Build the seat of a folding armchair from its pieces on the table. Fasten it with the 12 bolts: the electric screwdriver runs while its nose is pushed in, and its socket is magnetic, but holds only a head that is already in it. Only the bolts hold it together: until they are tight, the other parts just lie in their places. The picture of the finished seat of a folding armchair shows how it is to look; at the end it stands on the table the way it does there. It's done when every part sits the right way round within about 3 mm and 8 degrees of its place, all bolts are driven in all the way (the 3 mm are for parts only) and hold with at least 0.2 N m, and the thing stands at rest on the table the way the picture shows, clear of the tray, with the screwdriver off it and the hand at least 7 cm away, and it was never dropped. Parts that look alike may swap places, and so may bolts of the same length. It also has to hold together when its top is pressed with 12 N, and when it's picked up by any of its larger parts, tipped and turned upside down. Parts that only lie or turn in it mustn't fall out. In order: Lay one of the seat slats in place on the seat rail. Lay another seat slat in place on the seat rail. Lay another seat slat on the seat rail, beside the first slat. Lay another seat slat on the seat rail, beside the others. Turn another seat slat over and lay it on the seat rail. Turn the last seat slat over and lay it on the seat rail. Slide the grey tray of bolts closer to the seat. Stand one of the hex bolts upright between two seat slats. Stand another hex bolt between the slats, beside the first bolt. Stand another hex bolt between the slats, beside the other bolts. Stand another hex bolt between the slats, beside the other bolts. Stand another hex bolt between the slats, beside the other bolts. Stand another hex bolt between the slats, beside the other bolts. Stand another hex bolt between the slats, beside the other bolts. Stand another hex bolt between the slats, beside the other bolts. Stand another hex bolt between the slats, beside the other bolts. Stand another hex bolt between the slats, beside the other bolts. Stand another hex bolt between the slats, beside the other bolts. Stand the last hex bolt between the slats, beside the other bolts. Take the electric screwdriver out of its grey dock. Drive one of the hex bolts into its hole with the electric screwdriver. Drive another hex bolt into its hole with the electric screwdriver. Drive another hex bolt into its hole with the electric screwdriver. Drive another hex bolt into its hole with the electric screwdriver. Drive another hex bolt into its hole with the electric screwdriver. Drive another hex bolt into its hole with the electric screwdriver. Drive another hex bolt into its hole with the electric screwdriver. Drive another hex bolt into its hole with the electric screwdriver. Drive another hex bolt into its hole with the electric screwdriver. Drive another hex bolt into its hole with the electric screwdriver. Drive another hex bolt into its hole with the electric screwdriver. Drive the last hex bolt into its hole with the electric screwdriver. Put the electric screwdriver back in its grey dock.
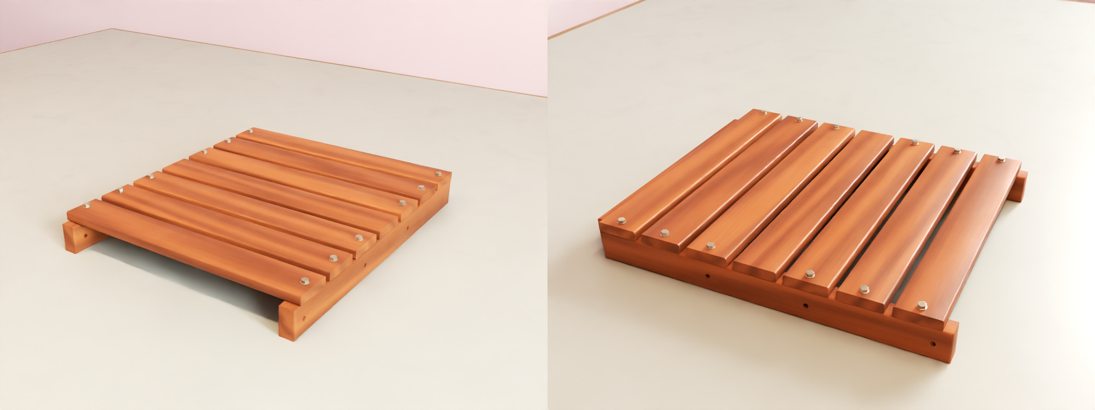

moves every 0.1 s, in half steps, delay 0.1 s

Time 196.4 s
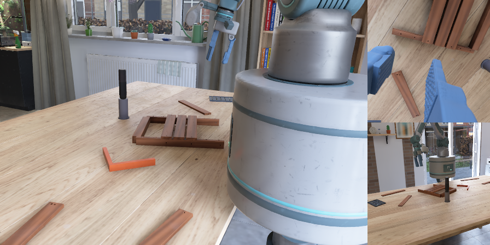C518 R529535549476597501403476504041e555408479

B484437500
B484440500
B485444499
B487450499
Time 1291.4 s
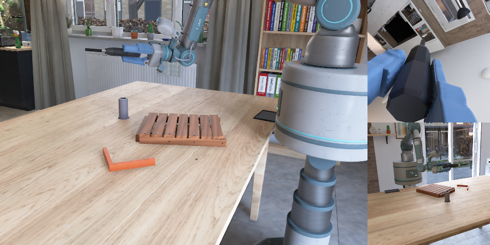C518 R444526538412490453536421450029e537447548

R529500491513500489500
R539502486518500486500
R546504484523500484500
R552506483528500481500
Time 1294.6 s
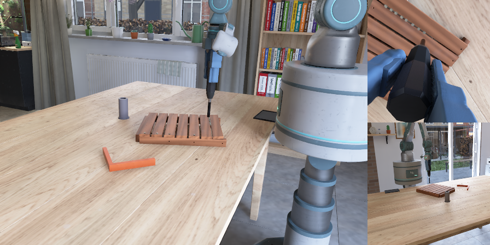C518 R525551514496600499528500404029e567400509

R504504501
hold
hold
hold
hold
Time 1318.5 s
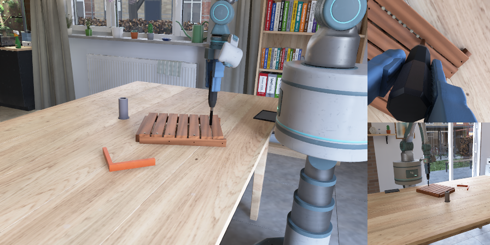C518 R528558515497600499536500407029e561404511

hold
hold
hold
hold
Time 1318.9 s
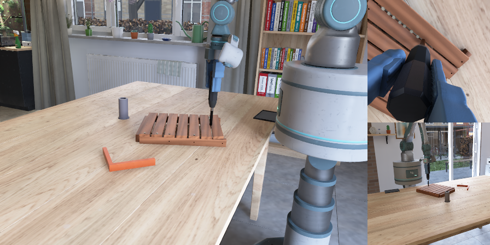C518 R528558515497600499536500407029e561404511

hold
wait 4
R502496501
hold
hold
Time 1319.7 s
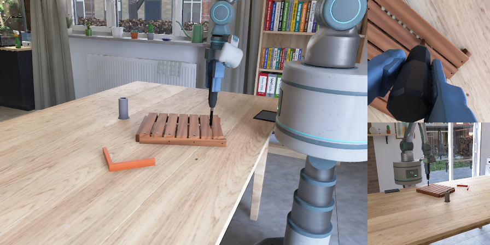C518 R528558515497600499536500407029e561404511

R502496501
hold
R502494501
R502490501
R502486501
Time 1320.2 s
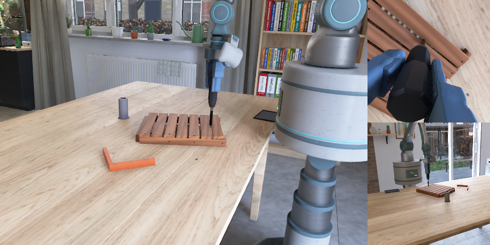C518 R528557515497600498536500407029e561403511

R502482501
R500478500
R499474502
R494474507
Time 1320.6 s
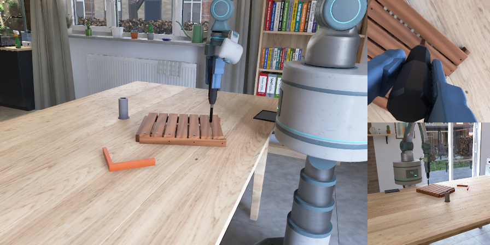C518 R527554515497600498536500407029e565401511

R481476516
R462482525
R438488537
R423492545501500502500
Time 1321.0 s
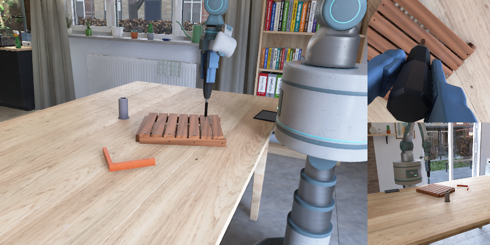C518 R519550520497600498536499407029e564402513

R418494548
R420496549
R419496552
R417496552
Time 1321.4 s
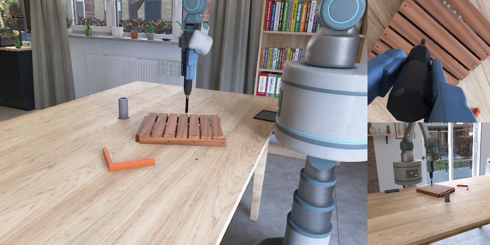C518 R501550531496600498536499407029e557408518

R416496549
R418496548
R420498549
R425498546
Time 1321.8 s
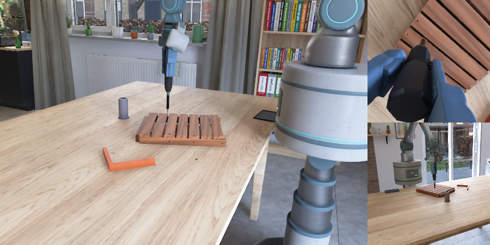C518 R482550542496600498536499407029e548417524

R436500538
R451500528
R473502515
R490500508
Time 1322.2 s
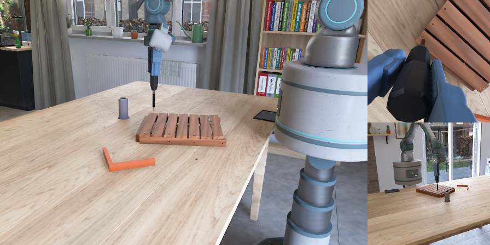C518 R471552548496600498537500407029e542424527

hold
hold
hold
hold
hold
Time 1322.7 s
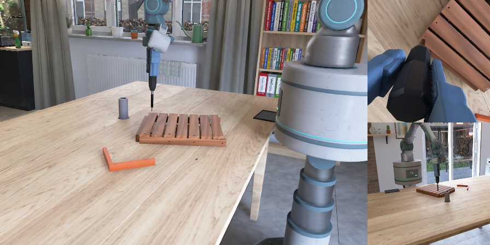C518 R471552549496600498536500407029e542425527

hold
hold
hold
hold
hold
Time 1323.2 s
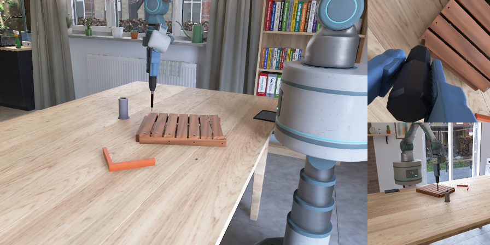C518 R471552549496600498537500407029e542425527

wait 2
R504498501
R506500500
R508502500
R508502500
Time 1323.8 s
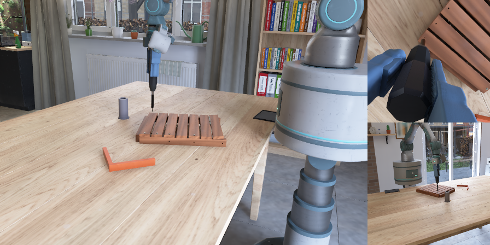C518 R471553549496600498537500407029e542425527

R506504500
hold
R502498499
hold
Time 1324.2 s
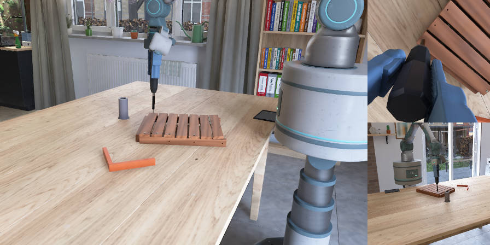C518 R472554549496600498536500407029e542425527

R502498501
hold
R502498501
R502498501
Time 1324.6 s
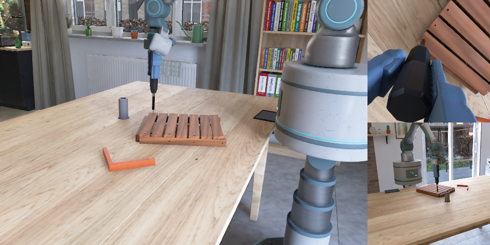C518 R472554549496600498536500407029e542425528

R502500501
R502502501
R502504501
R502506501
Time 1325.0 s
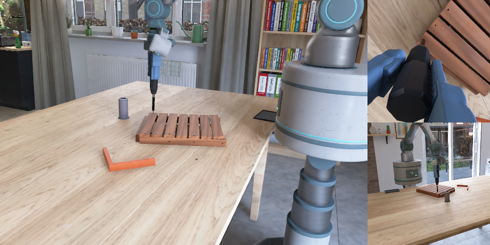C518 R472556549496600498536500407029e541426528

R502506501
R502504499
R502496499
hold
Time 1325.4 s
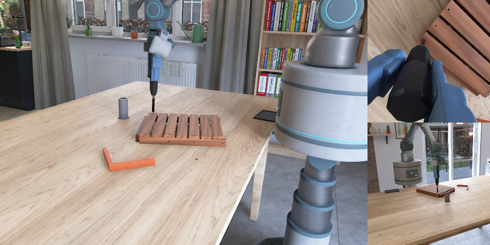C518 R472557549496600498536500407029e541427528

R502496501
hold
hold
hold
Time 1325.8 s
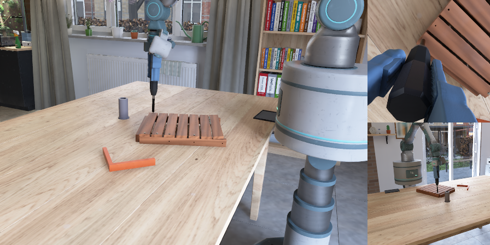C518 R472557549496600498536500407029e541427528

hold
hold
hold
hold
R502498501
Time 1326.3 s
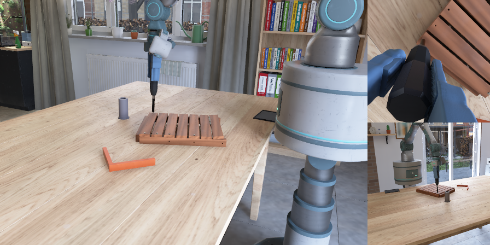C518 R472557549496600498536500407029e541427528

R502504501
R502508501
R502510501
hold
R502506501
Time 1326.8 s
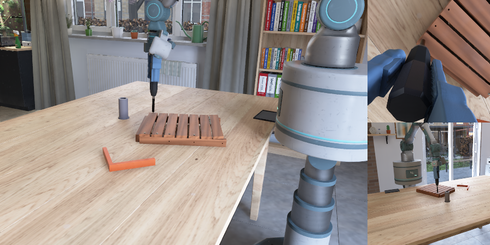C518 R472557549496600498536500407029e540428528

R504508501
hold
R504508499
hold
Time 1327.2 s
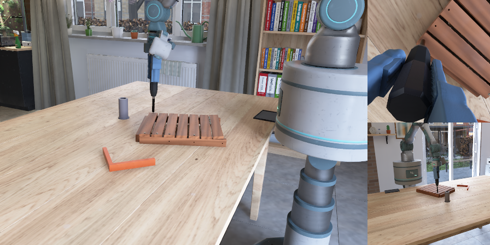C518 R472558549496600498536500407029e540428528

R502508501
R502510501
hold
hold
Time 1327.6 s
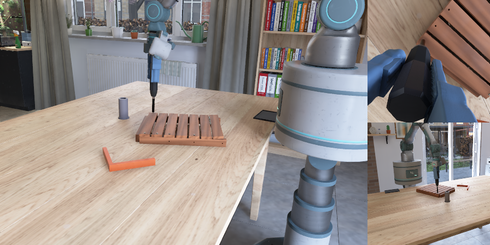C518 R472558549496600498536500407029e540428528

hold
hold
hold
hold
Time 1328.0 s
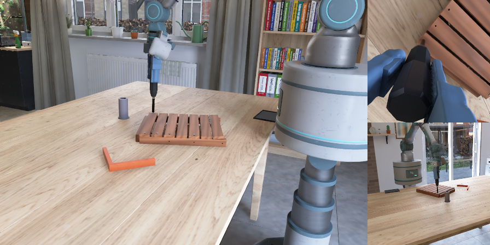C518 R472558549496600498536500407029e540428528

hold
hold
R504510501
hold
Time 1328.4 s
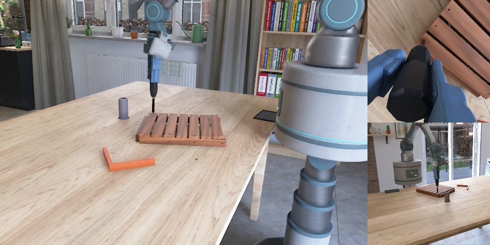C518 R472558549496600498536500407029e540428528

hold
hold
hold
hold
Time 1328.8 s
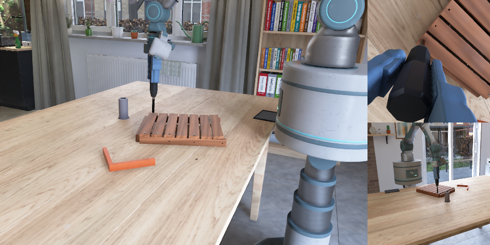C518 R472558549496600498537500407029e540428528

hold
R504510499
hold
hold
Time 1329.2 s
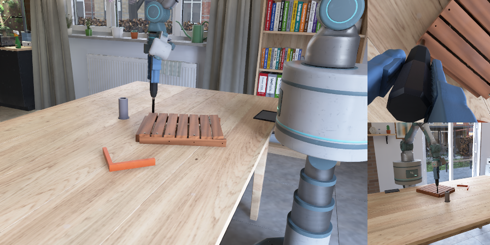C518 R472558549496600498536500407029e540428528

hold
hold
hold
R504510501
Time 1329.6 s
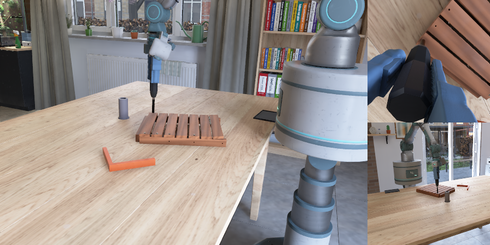C518 R472559549496600498537500407029e540428528

hold
hold
hold
hold
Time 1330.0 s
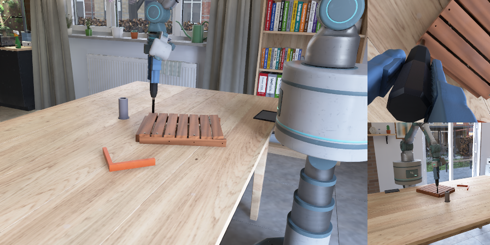C518 R472559549496600498537500407029e540428528

hold
hold
R502510501
hold
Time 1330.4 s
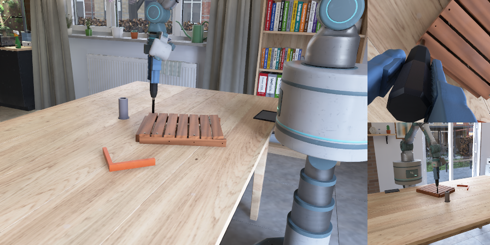C518 R472559549496600498536500407029e540429528

hold
hold
R504510499
hold
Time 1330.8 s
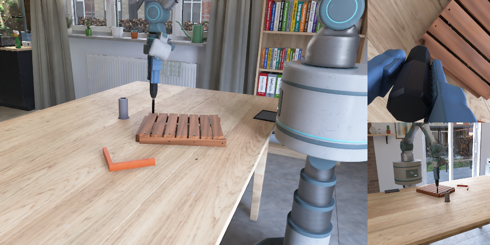C518 R472559549496600498536500407029e539429528

hold
hold
R504510501
hold
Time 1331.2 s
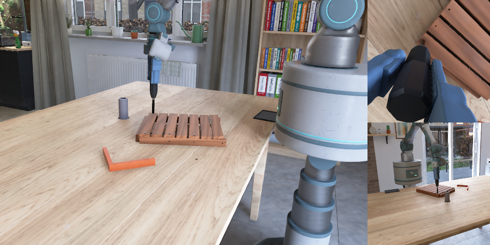C518 R472559549496600498537500407028e539429528

hold
hold
hold
hold
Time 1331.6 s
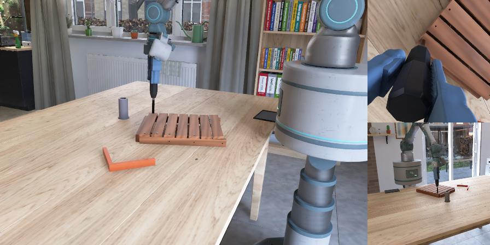C518 R472559549496600498537500407029e540429528

hold
hold
hold
hold
hold
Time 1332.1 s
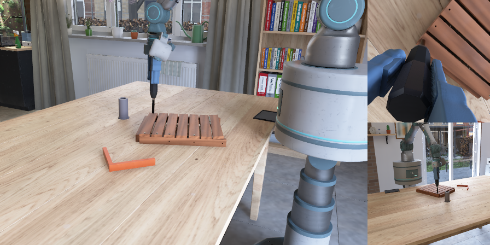C518 R472559549496600498537500407029e540429528

hold
hold
hold
hold
hold
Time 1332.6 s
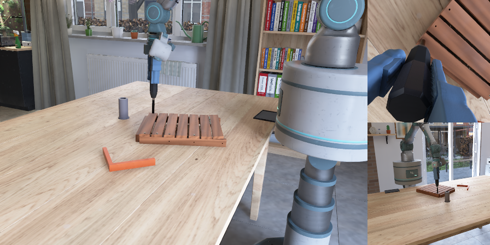C518 R472559549496600498537500407029e540429528

hold
hold
hold
hold
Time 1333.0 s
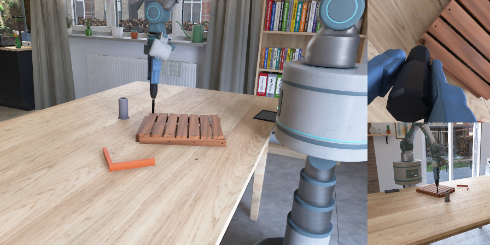C518 R472559549496600498537500407029e540429528

hold
hold
hold
hold
hold
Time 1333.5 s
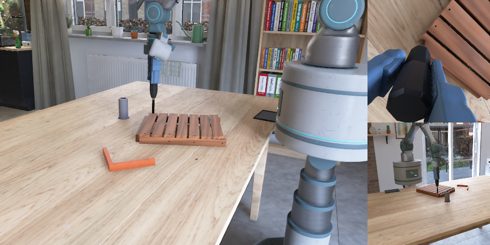C518 R472559549496600498537500407029e540429528

hold
hold
hold
hold
hold
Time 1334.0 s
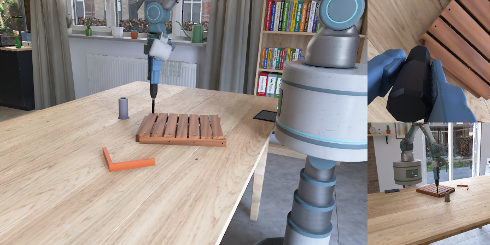C518 R472559549496600498537500407029e540429528

hold
hold
hold
hold
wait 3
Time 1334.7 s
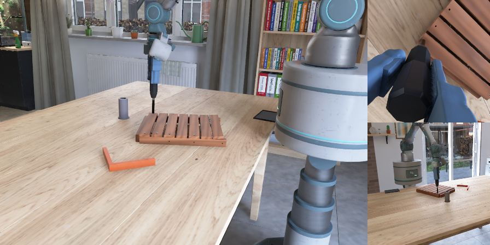C518 R472559549496600498537500407029e540429528

hold
hold
hold
hold
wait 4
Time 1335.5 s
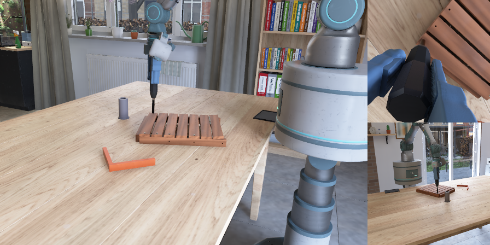C518 R472559549496600498537500407029e540429528

hold
hold
hold
hold
hold
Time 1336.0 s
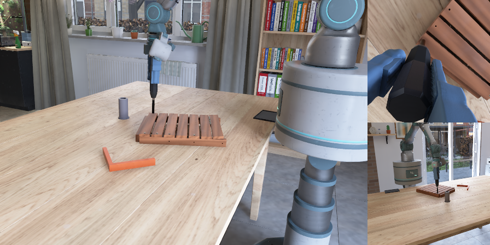C518 R472559549496600498537500407029e540429528

hold
hold
hold
hold
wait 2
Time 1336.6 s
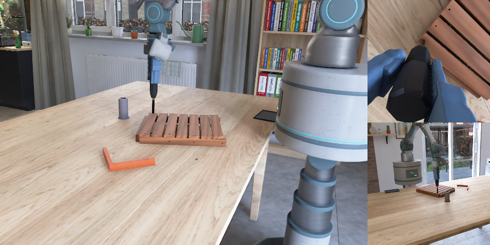C518 R472559549496600498537500407029e540429528

hold
hold
hold
hold
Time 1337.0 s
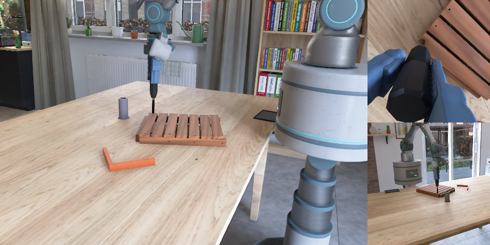C518 R472559549496600498537500407029e540429528

hold
hold
hold
hold
hold
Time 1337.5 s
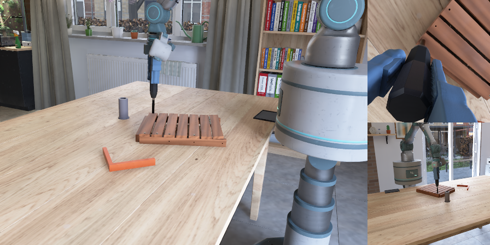C518 R472559549496600498537500407029e540429528

hold
hold
hold
hold
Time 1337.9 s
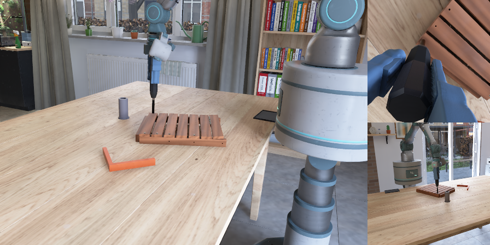C518 R472559549496600498537500407029e540429528

hold
hold
hold
hold
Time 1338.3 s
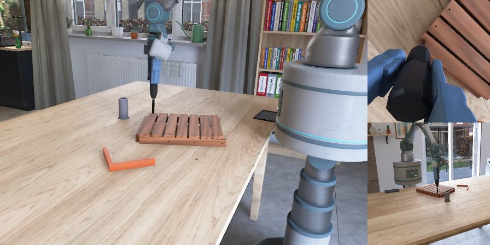C518 R472559549496600498536500407029e540429528

hold
hold
hold
hold
hold
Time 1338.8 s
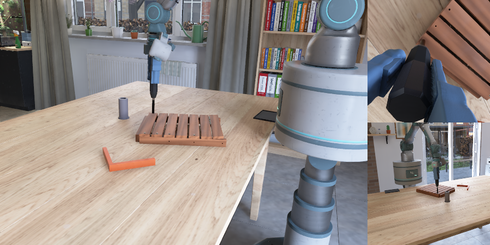C518 R472559549496600498536500407029e540429528

hold
hold
hold
hold
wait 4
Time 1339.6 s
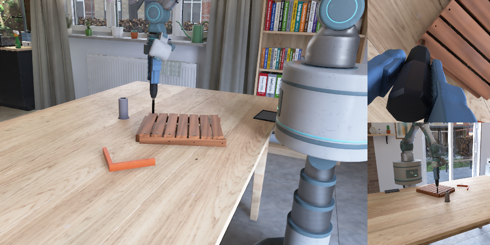C518 R472559549496600498536500407029e540429528

hold
hold
hold
hold
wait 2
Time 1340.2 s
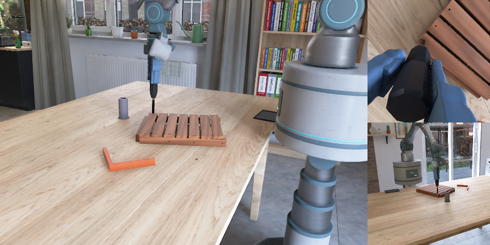C518 R472559549496600498536500407029e540429528

hold
hold
hold
hold
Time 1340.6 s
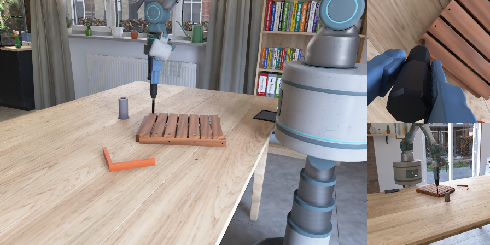C518 R472559549496600498536500407029e540429528

hold
hold
hold
hold
hold
